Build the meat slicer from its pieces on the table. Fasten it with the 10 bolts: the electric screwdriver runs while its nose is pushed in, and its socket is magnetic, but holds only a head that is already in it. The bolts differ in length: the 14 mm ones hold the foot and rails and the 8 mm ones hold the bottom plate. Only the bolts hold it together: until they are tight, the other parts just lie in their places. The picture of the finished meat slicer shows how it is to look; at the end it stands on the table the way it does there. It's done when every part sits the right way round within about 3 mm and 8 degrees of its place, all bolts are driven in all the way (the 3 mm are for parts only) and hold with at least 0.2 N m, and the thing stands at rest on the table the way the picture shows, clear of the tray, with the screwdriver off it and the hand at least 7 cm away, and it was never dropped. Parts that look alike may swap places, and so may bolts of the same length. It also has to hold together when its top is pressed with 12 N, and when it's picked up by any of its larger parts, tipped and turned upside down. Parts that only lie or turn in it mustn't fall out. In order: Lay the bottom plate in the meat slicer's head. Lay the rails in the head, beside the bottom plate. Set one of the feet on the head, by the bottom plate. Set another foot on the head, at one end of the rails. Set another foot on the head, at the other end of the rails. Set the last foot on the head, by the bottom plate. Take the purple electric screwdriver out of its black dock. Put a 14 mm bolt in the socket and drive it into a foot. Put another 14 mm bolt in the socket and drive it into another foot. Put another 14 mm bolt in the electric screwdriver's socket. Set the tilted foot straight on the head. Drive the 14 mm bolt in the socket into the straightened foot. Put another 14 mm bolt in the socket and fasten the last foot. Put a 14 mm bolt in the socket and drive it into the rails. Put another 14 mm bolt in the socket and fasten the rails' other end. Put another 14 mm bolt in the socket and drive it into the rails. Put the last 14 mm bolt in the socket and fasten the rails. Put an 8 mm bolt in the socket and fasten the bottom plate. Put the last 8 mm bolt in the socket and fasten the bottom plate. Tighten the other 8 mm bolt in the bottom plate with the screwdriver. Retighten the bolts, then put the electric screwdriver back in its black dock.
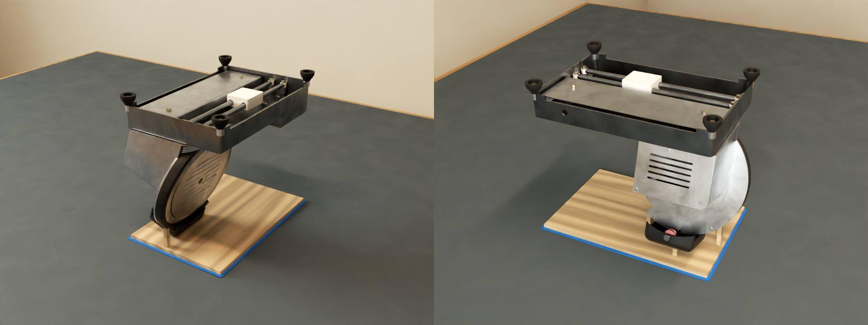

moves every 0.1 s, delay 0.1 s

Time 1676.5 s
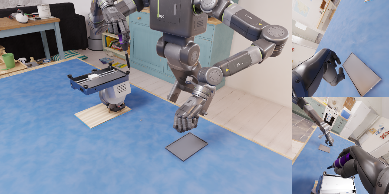C529 R472567497517598490544483412028t517526625i523570625m507569625r490543556l478542551e430569583 L537636425510598481587500549003t517467606i518440608m507457574r490460566l478460559e619564479

R485506508507501508500 L509501482511494508500
R492507505 L505501492
R497506503501500501500t503533487
R500503502 L500499502500500500500
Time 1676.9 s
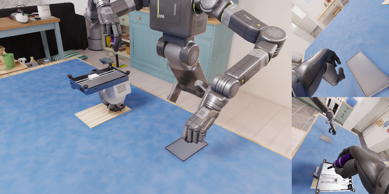C529 R465570500505600501543498410028t516527625i523570625m507569625r490543556l478542551e428564583 L541637416501600499582500557003t517467606i518440608m507457574r490460566l478460559e617565478

hold
hold
hold
hold
hold
